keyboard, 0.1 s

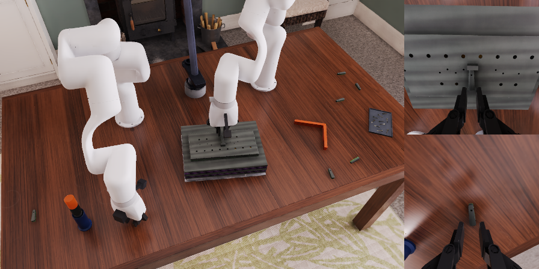R -231 1059 505, 0 100 0, 93 0 -37, 26. L 81 973 831, 0 100 1, -99 0 -12, 16. Camera 1861, 0 77 64, 100 -1 0

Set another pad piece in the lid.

R> s1 q1
